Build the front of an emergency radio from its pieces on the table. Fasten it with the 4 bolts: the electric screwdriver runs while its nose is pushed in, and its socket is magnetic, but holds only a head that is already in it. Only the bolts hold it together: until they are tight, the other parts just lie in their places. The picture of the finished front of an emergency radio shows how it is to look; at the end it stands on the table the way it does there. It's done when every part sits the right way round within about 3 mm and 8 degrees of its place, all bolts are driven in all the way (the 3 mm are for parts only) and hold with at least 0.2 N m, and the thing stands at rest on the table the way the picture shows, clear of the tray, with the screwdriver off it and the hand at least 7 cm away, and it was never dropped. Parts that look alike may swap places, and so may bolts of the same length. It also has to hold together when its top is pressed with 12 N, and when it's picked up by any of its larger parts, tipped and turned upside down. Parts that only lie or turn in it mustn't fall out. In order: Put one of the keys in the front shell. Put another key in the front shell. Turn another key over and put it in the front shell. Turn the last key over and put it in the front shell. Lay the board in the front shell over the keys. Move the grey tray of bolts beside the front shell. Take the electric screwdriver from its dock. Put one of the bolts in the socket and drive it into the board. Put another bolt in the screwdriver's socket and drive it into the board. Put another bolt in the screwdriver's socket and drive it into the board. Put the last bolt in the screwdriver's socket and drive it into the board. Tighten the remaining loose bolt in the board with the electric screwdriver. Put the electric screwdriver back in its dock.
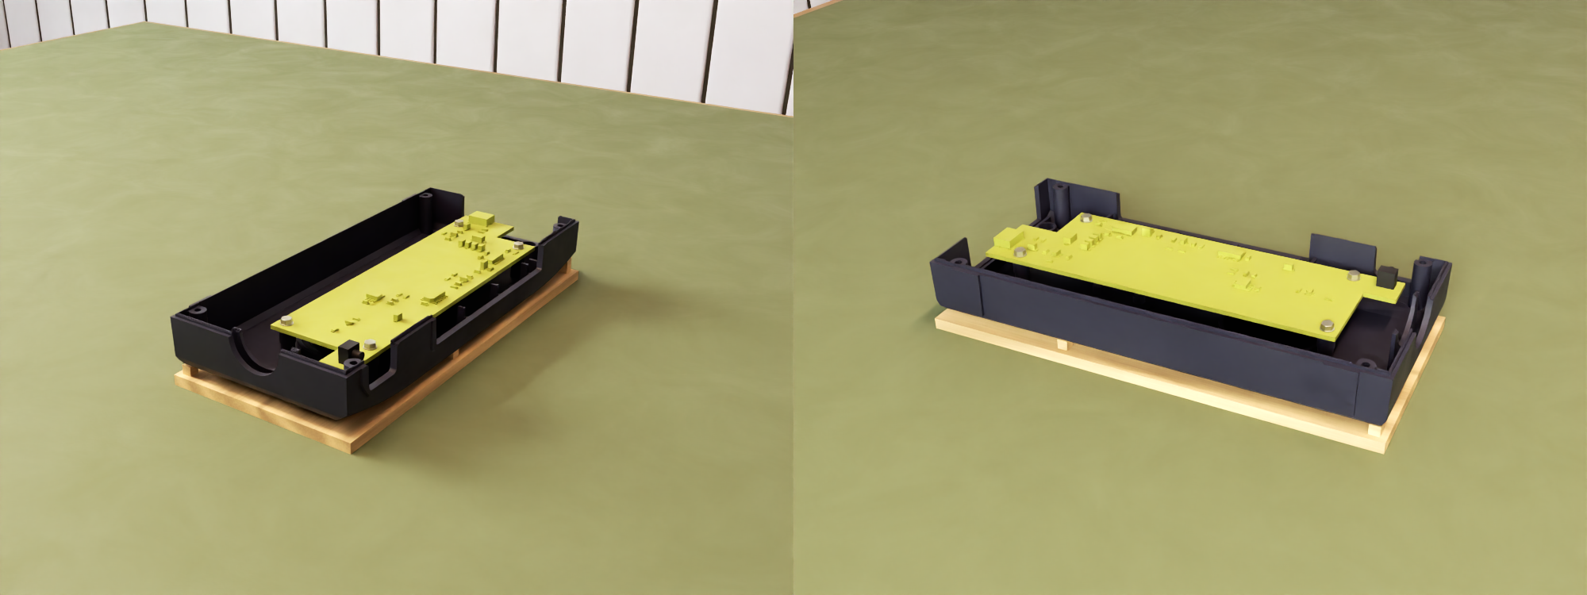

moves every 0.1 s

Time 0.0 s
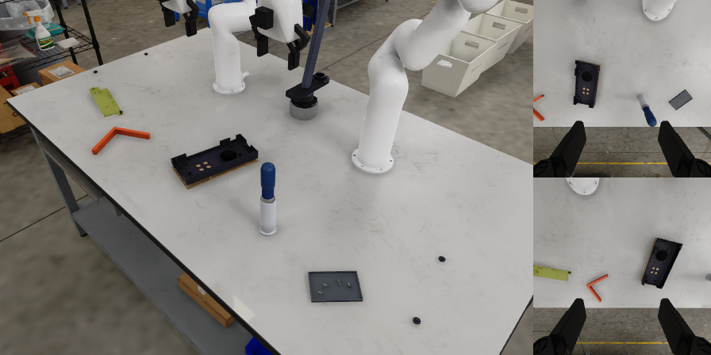C541 R437615541500600500572500430089e447567645 L504607476500600500572500430089e606566497

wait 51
L500500500500500500460
L502502497500497500460
L505506492500493500460
L511513484500486500460
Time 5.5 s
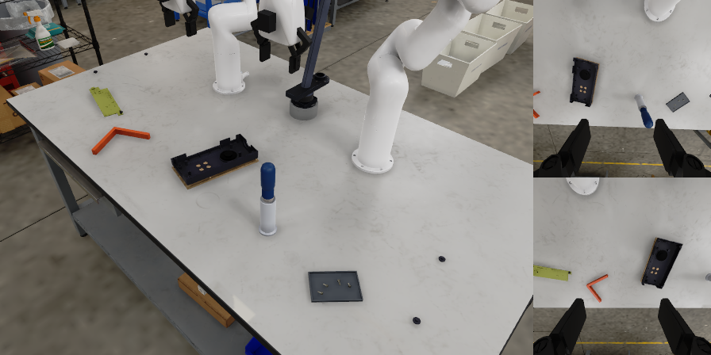C541 R437615541500600500572500430089e447567645 L506609474500600500576500436075e607566497

L516519477500480500460
L521524470500474500460
L522526466500471500460
L525529463500469500460
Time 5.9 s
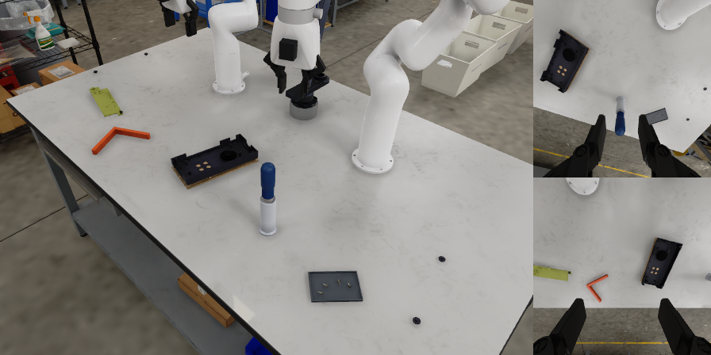C541 R437615541500600500572500430089e447567645 L514619462500600500595500469038e611568500

L526529463500468500468
L526529463499468500500
L526529462499468500500
L527529464500468501500
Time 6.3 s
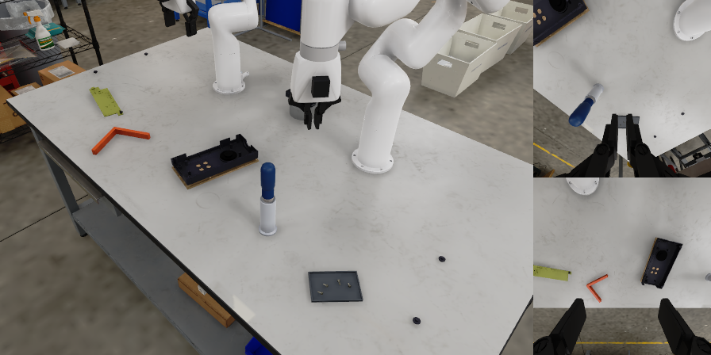C541 R437615541500600500572500430089e447567645 L524630448500600500600500509011e613569506

L528529466500469500500
L530529468499468500500
L532530469499467500500
L534529472499468500500
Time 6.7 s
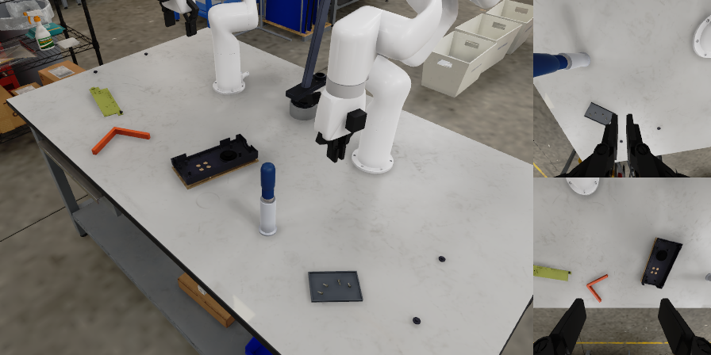C541 R437615541500600500572500430089e447567645 L538643433500600500582500558011e611568510

L535529475499468500500
L537528479499468500500
L540528481500467500500
L542527484500468500500
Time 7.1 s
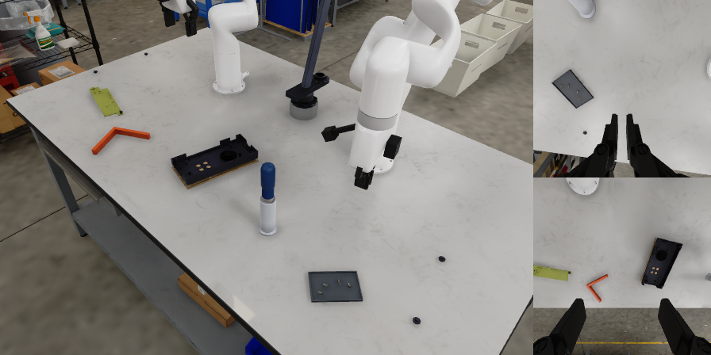C541 R437615541500600500572500430089e447567645 L554655425500600501546499589011e607567513

L543528486499468500500
L544528488499468500500
L545528490499468500500
L546527491499468500500
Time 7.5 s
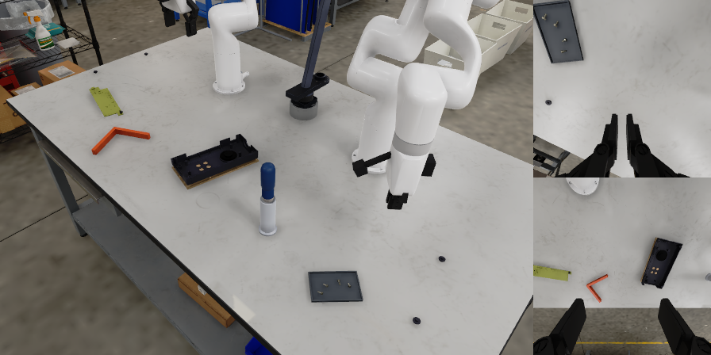C541 R437615541500600500572500430089e447567645 L573667420499600500501500600011e602565514

L545526491499469499500
L545526490500469499500
L544526489500469500500
L544527486499469500500
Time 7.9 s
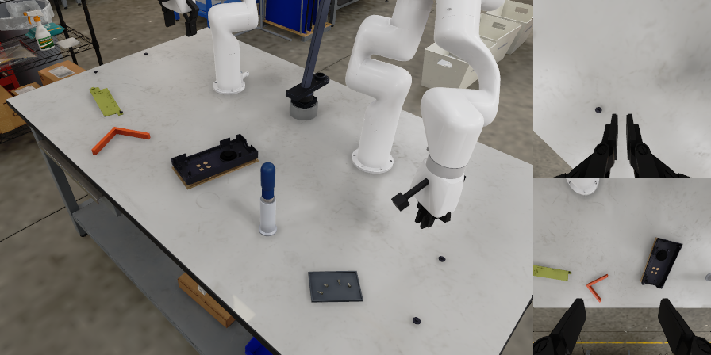C541 R437615541500600500572500430089e447567645 L592678416499600501457499590011e595563508

L541526482499470500500
L535526482500474499500
L524523485499481499500
L512520490499489499500
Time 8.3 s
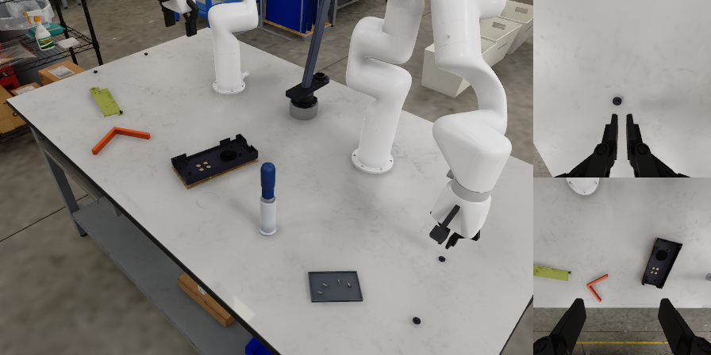C541 R437615541500600500572500430089e447567645 L604687411500600501431499573011e583562490

L506518495
L499512498
L500506500499500500500
L499501499
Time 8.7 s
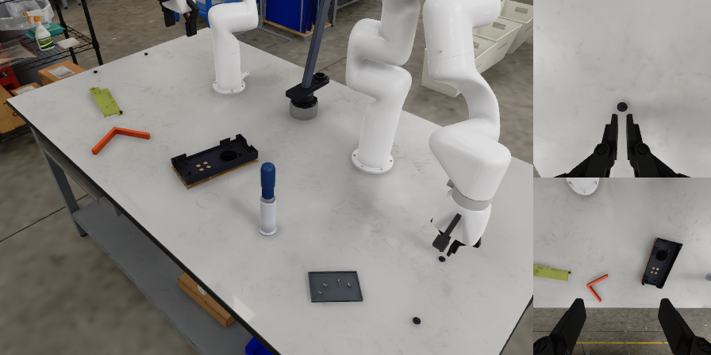C541 R437615541500600500572500430089e447567645 L605692409500600500428500569011e578563483

hold
hold
hold
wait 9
L499501499
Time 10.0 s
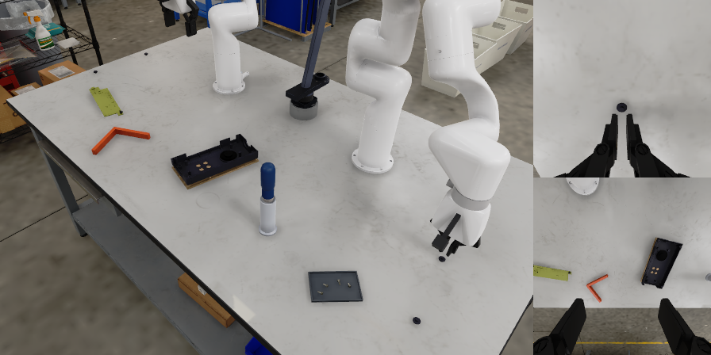C541 R437615541500600500572500430089e447567645 L605692409500600500428500570011e578563483

L498503498
L497504497
L498504497
L498504497
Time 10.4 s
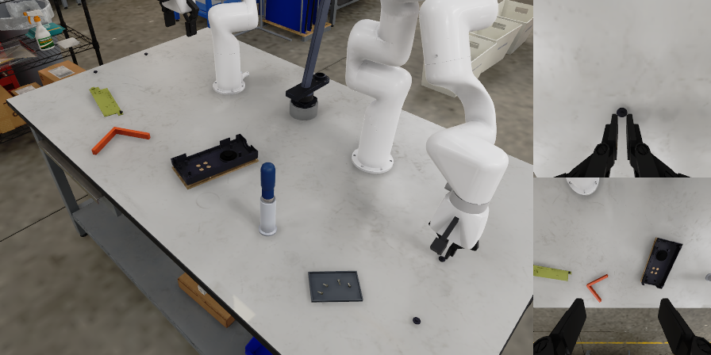C541 R437615541500600500572500430089e447567645 L604694408500600500428500570011e576564481

L498504498
L498504498
L499505499
L499506500
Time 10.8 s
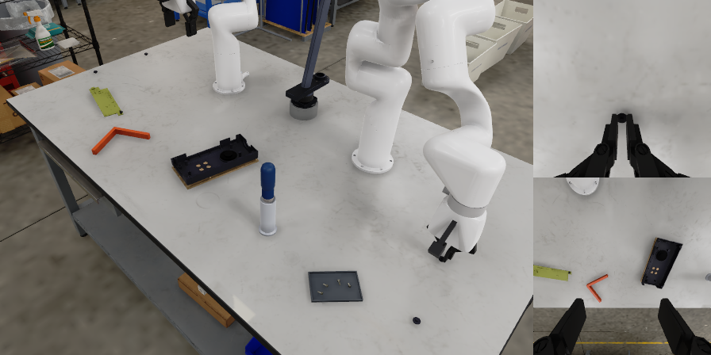C541 R437615541500600500572500430089e447567645 L603696408500600500428500570011e574565479

L500505500
L500504500
L500503500
L500503500
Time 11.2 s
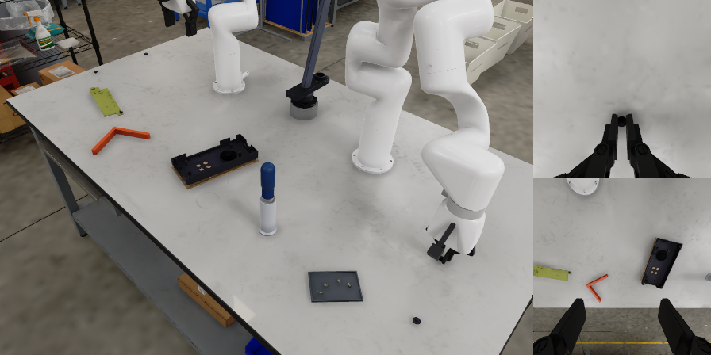C541 R437615541500600500572500430089e447567645 L603698408500600500428500570011e573566477

L500503500
L499503499
L500500500
hold
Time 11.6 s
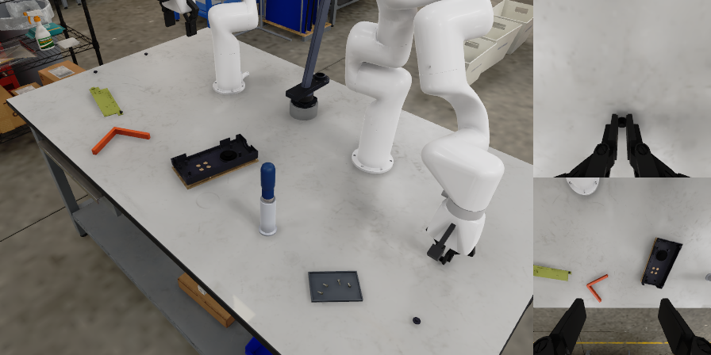C541 R437615541500600500572500430089e447567645 L603698407500600500428500570011e573566476

hold
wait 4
L500500500500500500495
L500500500500500500495
L500500500500500500495
